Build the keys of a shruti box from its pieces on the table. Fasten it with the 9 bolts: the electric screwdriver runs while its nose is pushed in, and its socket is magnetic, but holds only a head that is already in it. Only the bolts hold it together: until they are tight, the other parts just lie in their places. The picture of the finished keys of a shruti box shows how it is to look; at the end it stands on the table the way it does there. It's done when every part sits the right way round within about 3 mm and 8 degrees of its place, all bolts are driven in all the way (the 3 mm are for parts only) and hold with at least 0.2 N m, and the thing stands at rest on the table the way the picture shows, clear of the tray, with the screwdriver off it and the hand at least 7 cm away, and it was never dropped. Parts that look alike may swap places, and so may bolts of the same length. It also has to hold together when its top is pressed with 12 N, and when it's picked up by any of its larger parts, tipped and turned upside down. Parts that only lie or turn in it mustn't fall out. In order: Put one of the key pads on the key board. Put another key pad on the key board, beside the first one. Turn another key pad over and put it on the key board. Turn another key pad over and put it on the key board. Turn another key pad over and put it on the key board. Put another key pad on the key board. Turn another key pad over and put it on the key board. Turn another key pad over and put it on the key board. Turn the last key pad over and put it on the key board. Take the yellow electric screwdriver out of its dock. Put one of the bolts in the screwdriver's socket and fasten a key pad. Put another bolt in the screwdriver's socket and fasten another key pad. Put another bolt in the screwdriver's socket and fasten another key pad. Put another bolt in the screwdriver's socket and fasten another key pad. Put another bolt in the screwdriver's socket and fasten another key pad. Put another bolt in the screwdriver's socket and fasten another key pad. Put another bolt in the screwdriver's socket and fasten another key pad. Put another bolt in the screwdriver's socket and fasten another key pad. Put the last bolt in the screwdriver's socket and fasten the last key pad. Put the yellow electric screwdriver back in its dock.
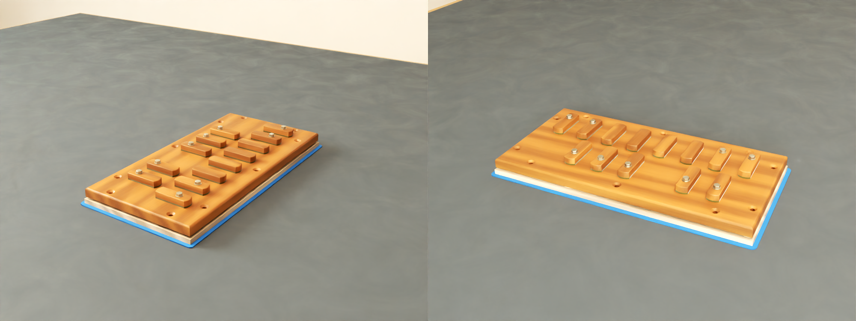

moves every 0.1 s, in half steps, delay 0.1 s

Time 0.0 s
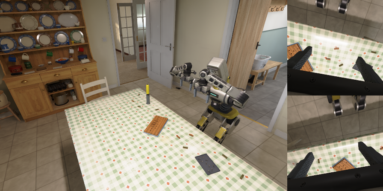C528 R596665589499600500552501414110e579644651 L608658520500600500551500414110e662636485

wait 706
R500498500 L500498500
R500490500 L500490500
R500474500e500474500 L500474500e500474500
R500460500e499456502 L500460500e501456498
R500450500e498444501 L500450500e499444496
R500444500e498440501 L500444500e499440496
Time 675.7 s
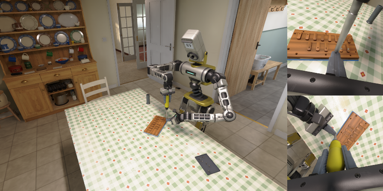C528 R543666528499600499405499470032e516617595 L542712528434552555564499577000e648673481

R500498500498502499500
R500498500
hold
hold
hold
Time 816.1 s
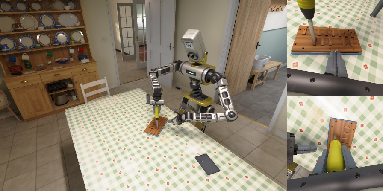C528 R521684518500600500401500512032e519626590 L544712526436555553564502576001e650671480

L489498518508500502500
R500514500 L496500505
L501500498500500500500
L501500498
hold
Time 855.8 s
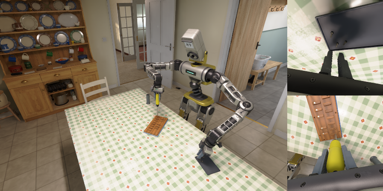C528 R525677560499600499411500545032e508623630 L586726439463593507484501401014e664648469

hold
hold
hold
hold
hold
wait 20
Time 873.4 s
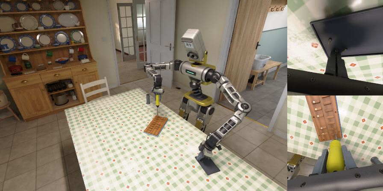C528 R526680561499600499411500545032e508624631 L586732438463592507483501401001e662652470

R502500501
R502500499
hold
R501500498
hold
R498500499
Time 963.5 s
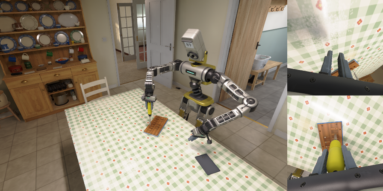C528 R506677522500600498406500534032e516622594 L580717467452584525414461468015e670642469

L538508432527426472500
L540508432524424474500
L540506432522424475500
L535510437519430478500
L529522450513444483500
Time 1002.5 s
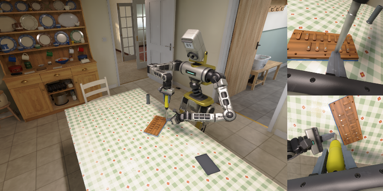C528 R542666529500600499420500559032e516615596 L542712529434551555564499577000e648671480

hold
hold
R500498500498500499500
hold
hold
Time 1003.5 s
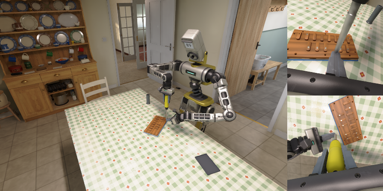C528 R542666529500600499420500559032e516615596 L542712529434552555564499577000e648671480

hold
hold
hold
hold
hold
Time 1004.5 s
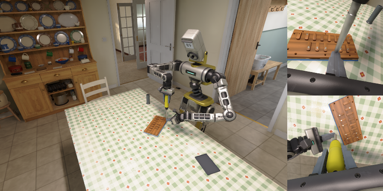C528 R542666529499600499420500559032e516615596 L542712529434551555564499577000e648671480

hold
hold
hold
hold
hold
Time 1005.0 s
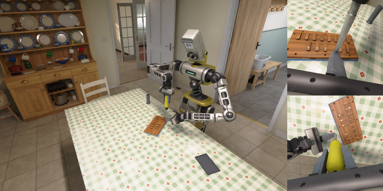C528 R542666529500600499420500559032e516615596 L542712529434552555564499577000e648671480

hold
hold
hold
hold
hold
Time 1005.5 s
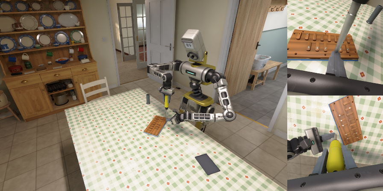C528 R542666529499600499420500559032e515615596 L542712529434552555564499577000e648671480

hold
hold
hold
hold
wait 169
L500502500500500500514
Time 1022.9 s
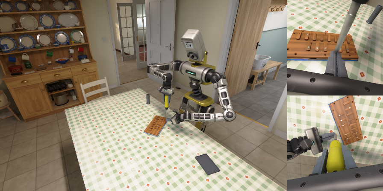C528 R542666529500600499420500559032e516615596 L542712529434552555564499577001e648671480

hold
hold
hold
L505496497
L513486489
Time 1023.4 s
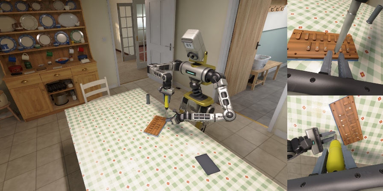C528 R542666529500600499420501559032e515615596 L542712529434552555564499577015e648672481

R496500499 L524476474
R485504494 L533468455
R466508488 L544466440
R441512481 L554466428
R421514478 L557468423
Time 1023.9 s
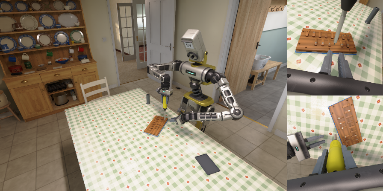C528 R536667527500600499420501559032e515616596 L551705518434552555564499577015e656664476

R415514476 L556468420
R414514473 L547472428
R413514471 L534478447
R412516473 L521486471
R418516475 L510494488
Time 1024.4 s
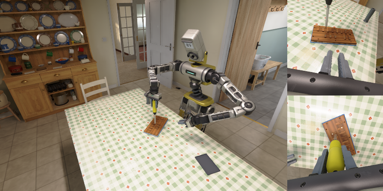C528 R513672520500600499420501559032e517619593 L564697500434551555564499577015e669650472

R433516479499500502500
R462518487
R487516494
R499508498
L500498500
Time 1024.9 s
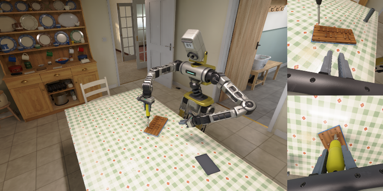C528 R501677516500600499420500559032e521621586 L564697499434551555564499577015e670649472

hold
hold
L500500500
hold
hold
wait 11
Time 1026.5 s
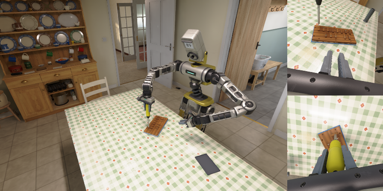C528 R501677516500600499420500559032e521621586 L564697499434551555564499577015e670649472

hold
hold
hold
hold
hold
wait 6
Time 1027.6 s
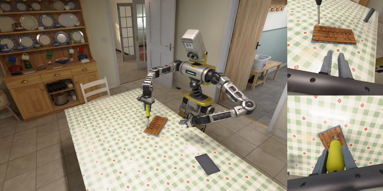C528 R501677516500600499420500559032e521621586 L564697499434551555564499577015e670649472

hold
hold
hold
hold
hold
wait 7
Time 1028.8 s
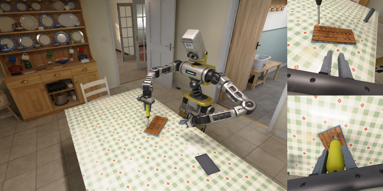C528 R501677516500600499420500559032e521621586 L564697499434551555564499577015e670649472

hold
hold
hold
hold
hold
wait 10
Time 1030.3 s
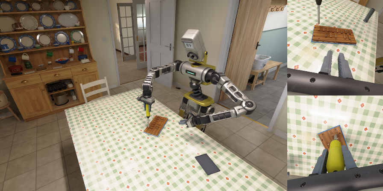C528 R501677516500600499420500559032e521621586 L564697499434551555564499577015e670649472

hold
hold
hold
hold
hold
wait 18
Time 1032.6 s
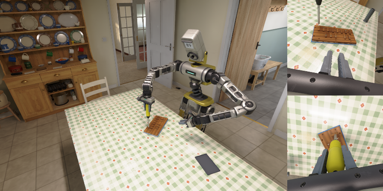C528 R501677516500600499420500559032e521621586 L564697499434551555564499577015e670649472

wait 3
R500500500
R499504502
R499508502
R499508502
R499508502
R499506502
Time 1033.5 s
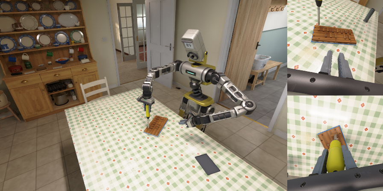C528 R501679516500600499420500559032e521622586 L564697499434551555564499577015e670649472

R500504500
hold
hold
R500498500
R500500500
hold
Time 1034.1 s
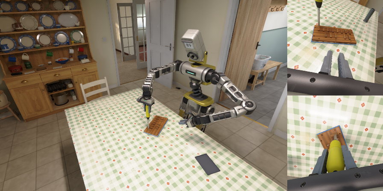C528 R501680516500600499420500559032e521623586 L564697499434551555564499577015e670649472

hold
R500498500
hold
R500500500
hold
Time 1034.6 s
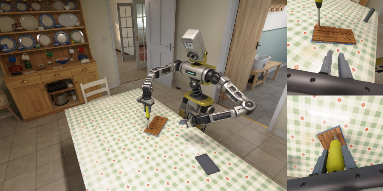C528 R501680516500600499420500559032e521623586 L564697499434551555564499577015e670649472

R500502500
hold
R502500501
hold
R500498500
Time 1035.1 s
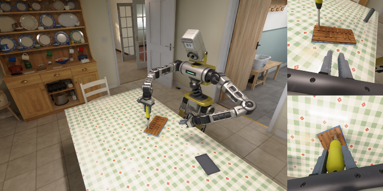C528 R501681516500600499420500559032e521623586 L564697499434551555564499577015e670649472

hold
hold
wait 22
R500500500
R500504500
R501506498
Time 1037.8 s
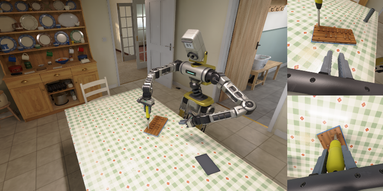C528 R501682516500600499420500559032e521623586 L564697499434551555564499577015e670649472

R502508501
R500508500
R500514500
R498516499
R500514500
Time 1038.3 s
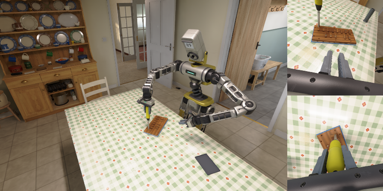C528 R501683516500600499420500559032e522624585 L564697499434551555564499577015e670649472

R500512500
hold
R498512501
hold
R500512500
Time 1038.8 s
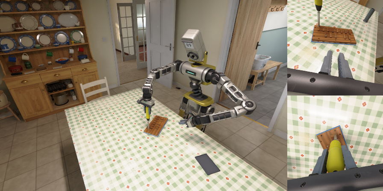C528 R501683516500600499420500559032e522625585 L564697499434551555564499577015e670649472

hold
hold
R500510500
hold
hold
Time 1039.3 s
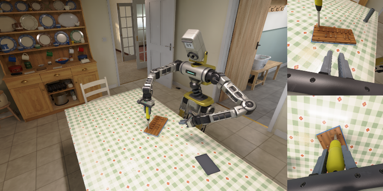C528 R501684516500600499420500559032e522625585 L564697499434551555564499577015e670649472

hold
hold
R500512500
hold
R500512500
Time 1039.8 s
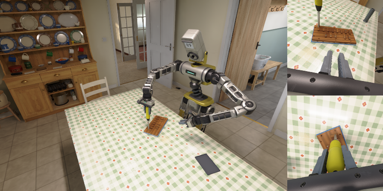C528 R501684516500600499420500559032e522625585 L564697499434551555564499577015e670649472

hold
R498512499
hold
hold
hold
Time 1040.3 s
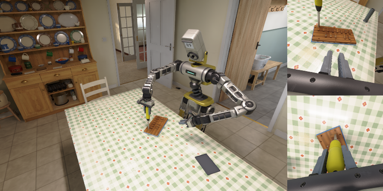C528 R501684516500600499420500559032e522625585 L564697499434551555564499577015e670649472

hold
hold
R498512499
hold
R500512500
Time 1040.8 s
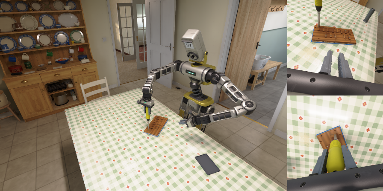C528 R501684516500600499420501559032e522625585 L564697499434551555564499577015e670649472

R500512500
hold
R499512502
hold
R500512500
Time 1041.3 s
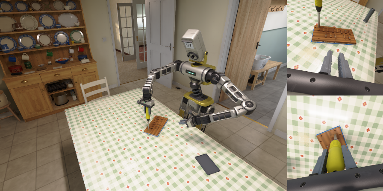C528 R501684516500600499420500559032e522625585 L564697499434551555564499577015e670649472

hold
R500512500
hold
hold
hold
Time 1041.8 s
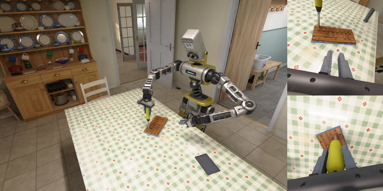C528 R501685516500600499420500559032e522625585 L564697499434551555564499577015e670649472

hold
hold
hold
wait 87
R500508500
R500498500
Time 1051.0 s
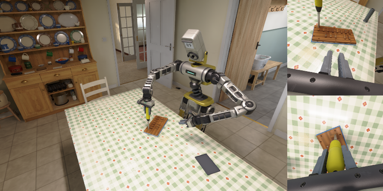C528 R501685516500600499420500559032e522625585 L564697499434551555564499577015e670649472

R502486501
R502472501
R500456506
R499450525
R498456549
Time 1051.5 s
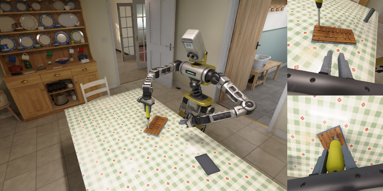C528 R501679517500600499420500559032e521622586 L564697499434551555564499577015e670649472

R501464577
R504472595
R503476601
R501476600
R503478601
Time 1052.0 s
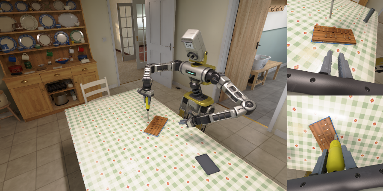C528 R502670537499600498420500559032e511618609 L564697499434551555564499577015e670649472

R505478601
R503478601
R502478602
R502480604
R503480607
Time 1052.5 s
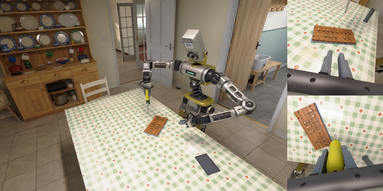C528 R502665564499600498420500560032e508616636 L564697499434551555564499577015e670649472

R503480605e527492597
R504480603
R502480604
R501480606
R500480604
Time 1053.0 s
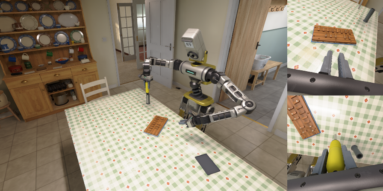C528 R503660592499600499420500559032e517615663 L564697499434551555564499577015e670648472

R501480600
R505480601
R506478602
R506478602
R505482593
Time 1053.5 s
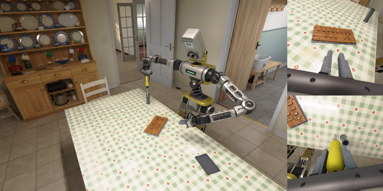C528 R503654620499600499420500559032e533617684 L564697499434551555564499577015e670648472

R502498573
R500518550
R497542524e523512513
R498558506
R501568498
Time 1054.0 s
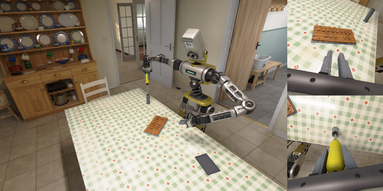C528 R504657637499600499420500559032e547619694 L564697499434551555564499577015e670648472

R502572499
R502576501
R500572500
R500560500
R501546498
